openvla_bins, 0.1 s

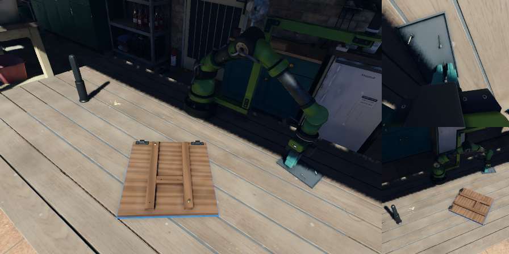R 379 133 796, -8 78 62, -82 31 -49, 12. Camera 593, 8 -78 -62

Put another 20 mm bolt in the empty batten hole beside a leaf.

127 130 130 128 128 128 34
